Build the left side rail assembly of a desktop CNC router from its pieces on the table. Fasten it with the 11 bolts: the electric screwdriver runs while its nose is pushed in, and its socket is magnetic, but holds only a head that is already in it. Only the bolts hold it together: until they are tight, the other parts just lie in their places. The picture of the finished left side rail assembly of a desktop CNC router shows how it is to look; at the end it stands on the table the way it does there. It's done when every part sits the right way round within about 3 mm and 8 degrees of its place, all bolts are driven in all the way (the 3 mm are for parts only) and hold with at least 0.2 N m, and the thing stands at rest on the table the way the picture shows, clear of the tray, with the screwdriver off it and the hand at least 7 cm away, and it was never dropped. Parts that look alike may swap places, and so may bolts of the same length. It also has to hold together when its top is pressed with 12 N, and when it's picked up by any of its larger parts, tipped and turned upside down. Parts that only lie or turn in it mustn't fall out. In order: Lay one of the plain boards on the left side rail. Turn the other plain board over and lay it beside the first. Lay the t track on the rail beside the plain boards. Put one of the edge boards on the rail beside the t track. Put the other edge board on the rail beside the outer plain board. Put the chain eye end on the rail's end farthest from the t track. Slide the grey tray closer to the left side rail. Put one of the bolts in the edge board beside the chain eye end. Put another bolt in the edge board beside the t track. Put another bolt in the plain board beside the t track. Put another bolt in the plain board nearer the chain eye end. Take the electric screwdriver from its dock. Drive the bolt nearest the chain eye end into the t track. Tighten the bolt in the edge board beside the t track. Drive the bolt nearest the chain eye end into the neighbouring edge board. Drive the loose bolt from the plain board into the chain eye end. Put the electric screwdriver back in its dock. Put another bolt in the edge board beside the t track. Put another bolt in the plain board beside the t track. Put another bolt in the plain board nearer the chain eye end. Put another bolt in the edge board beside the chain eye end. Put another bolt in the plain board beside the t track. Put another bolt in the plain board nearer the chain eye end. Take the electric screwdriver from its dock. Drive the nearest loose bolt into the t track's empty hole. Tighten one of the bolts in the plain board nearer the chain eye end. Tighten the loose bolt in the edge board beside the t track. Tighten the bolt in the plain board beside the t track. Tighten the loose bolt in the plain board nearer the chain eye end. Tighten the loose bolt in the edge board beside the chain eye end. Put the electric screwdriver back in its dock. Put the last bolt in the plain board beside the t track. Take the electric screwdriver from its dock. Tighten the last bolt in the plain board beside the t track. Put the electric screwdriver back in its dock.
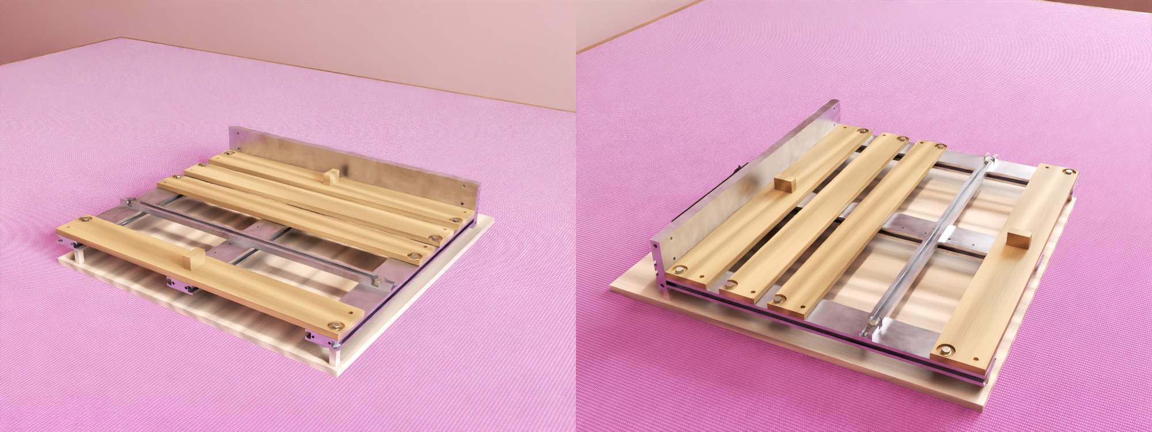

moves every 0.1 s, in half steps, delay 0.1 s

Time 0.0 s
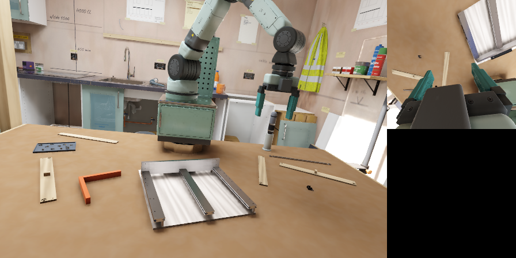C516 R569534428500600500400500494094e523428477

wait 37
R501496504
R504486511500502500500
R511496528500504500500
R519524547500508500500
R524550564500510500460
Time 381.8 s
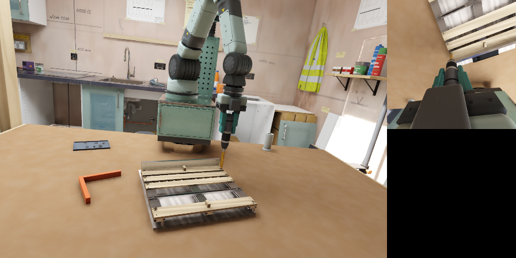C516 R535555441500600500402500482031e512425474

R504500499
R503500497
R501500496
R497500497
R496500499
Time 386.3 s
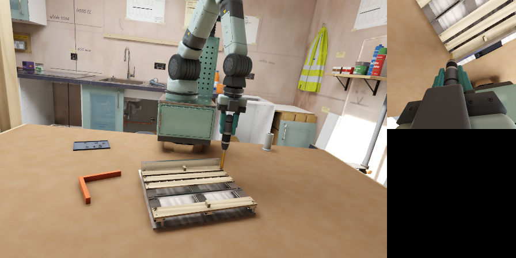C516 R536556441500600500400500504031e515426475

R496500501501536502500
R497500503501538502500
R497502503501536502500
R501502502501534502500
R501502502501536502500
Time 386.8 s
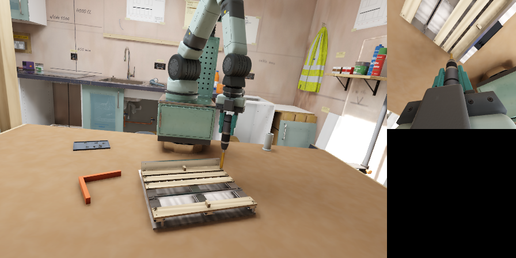C516 R535556441500600500407500537031e517426477

R501500502501536502500
R502500501502536501500
R502502499502536499500
R500502500500536500500
R500502500500536500500
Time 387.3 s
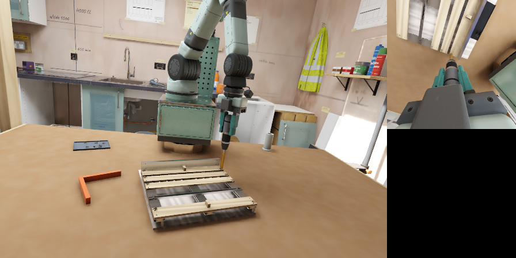C516 R536556441500600500425500566031e520426478

R498500499502528501500
R498498499502502499500
R500500500500476500500
R501502502500466500500
R501502502500464500500
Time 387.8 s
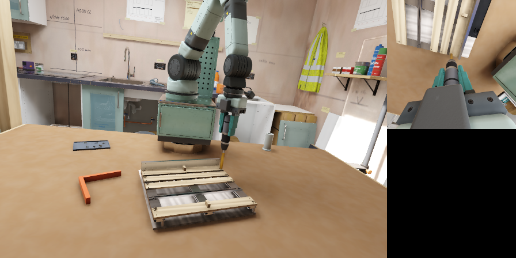C516 R535556441499600500428499569031e521426478

R501502502500462500500
R501502502502462499500
R500500500502464499500
R500500500502464499500
R500502500502464499500
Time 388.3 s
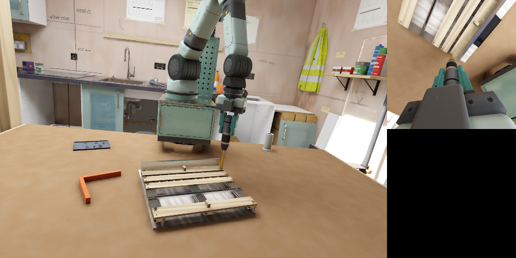C516 R535556441499600500409499541031e519426477

R500502500500464500500
R500500500500462500500
R500500500500464500500
R500500500500464500500
R500502500500464500500
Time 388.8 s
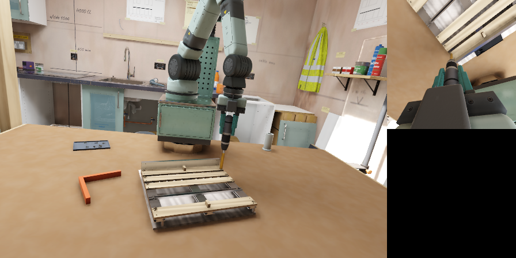C516 R535556441499600500400499508031e516426476

R500502500500464500500
R500500500500468500500
R500500500500480500500
hold
hold
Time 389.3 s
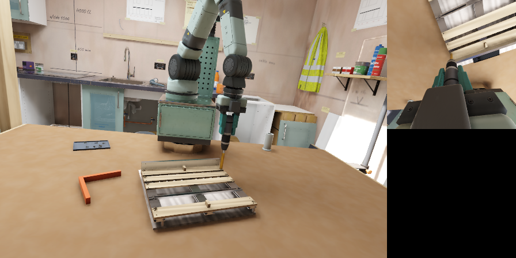C516 R535556441500600500402500482031e514426474

hold
hold
hold
hold
hold
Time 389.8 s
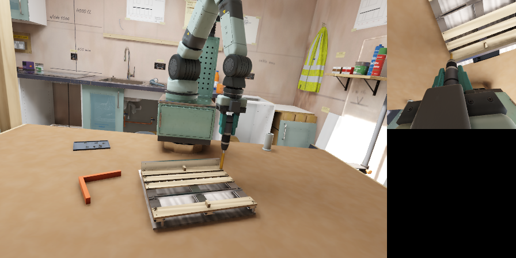C516 R535556441500600500402500482031e514426474

hold
R500498500
hold
hold
hold
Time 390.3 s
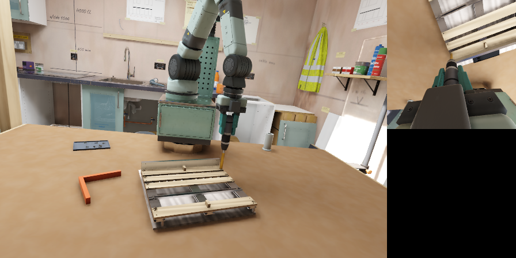C516 R535556441500600500402500482031e514426474

hold
hold
hold
hold
hold
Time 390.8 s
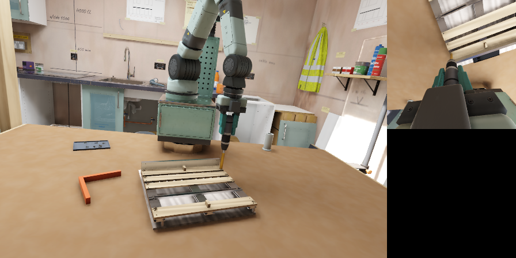C516 R535556441500600500402500482031e514426474

hold
hold
hold
hold
R500496500
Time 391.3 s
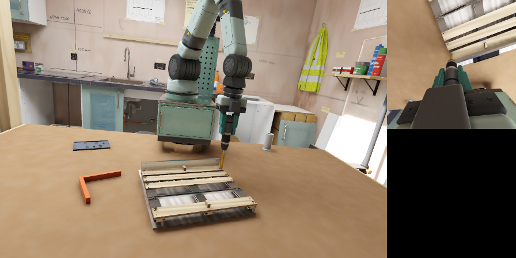C516 R535556441500600500402500482031e514426474

hold
hold
R500498500
R500496500
hold
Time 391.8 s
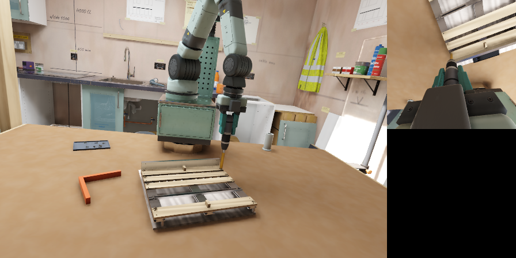C516 R535556441500600500402500482031e514426475

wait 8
R500496500
hold
R500496500
R500496500
R500494500
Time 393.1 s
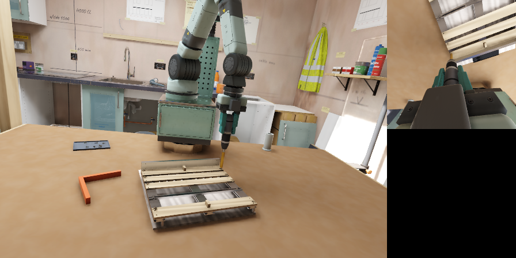C516 R535555441500600500402500482031e514425475

hold
hold
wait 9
R499490498
R498476499
R500462492
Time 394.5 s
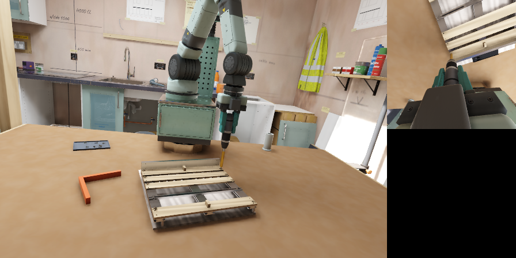C516 R535554441500600500402499482031e513425476

R507450475
R515452454
R523466432
R527482416
R527494410
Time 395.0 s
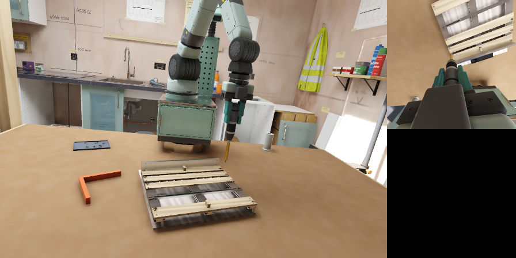C516 R538543432500600500402499482031e510423478

R524504415
R521512425
R515520439
R511530461
R506534479
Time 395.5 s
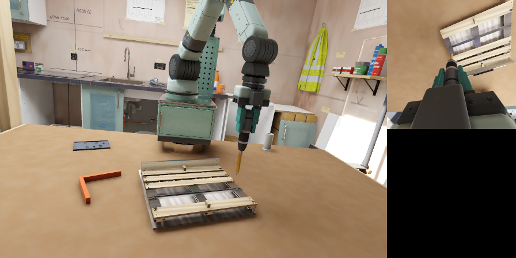C516 R544545411499600500402499482031e515432464

R503530491
R501520496
hold
R499500502
hold
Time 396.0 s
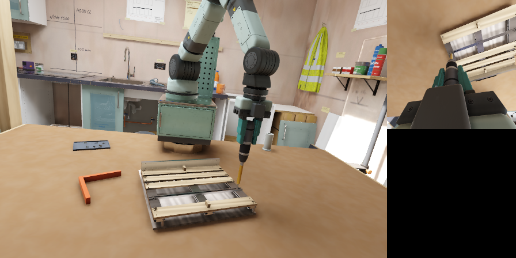C516 R545552408499600500402499482031e517436460

R500498500
hold
hold
hold
hold
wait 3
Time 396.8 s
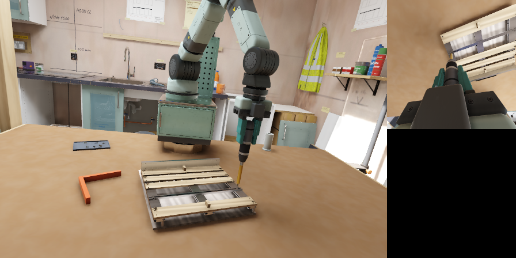C516 R545552408500600500402499482031e517436460

hold
hold
hold
hold
hold
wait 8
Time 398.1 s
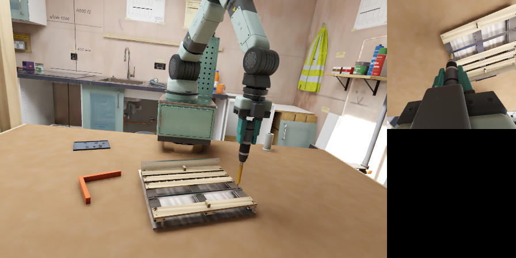C516 R545552408500600500402499482031e517436460

hold
R500500500
R504508499
R506518500
R506514500
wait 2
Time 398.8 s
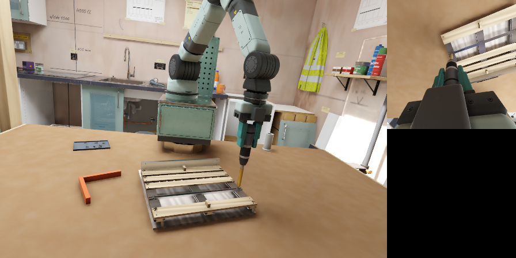C516 R546555408500600500402499482031e518438458

hold
hold
hold
hold
R498498499
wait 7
R501498502
hold
hold
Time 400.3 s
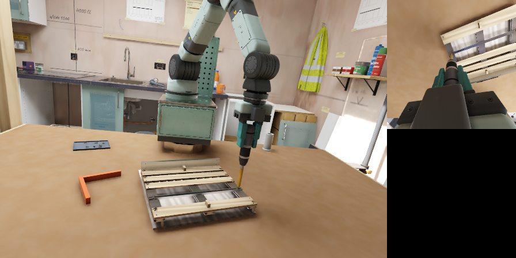C516 R545555408500600500402499482031e518438458

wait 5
R500500500
hold
R500500500
R500500500
hold
R500500500
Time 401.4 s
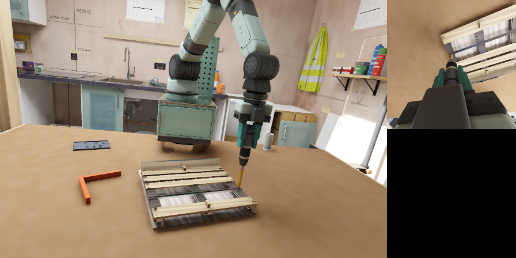C516 R545555408500600500402499482031e518438458

hold
R500500500
R500500500
R500500500
R500500500
R500500500
R500500500
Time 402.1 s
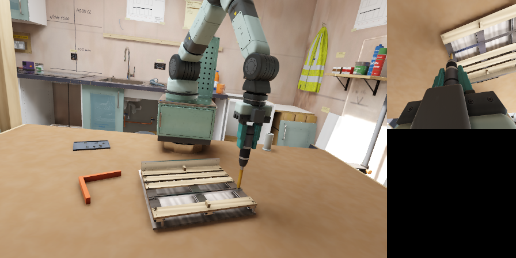C516 R545556408500600500402499482031e518438458

R500500500
R500502500
hold
R500500500
R500500500
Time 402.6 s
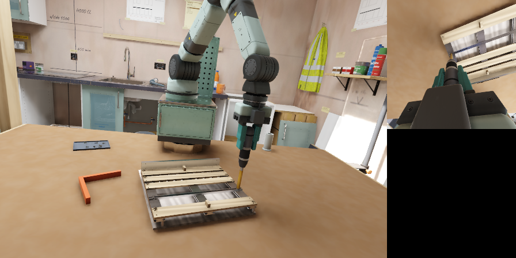C516 R545556408500600500402499482031e519438458

hold
R500500500
R500502500
hold
R500500500
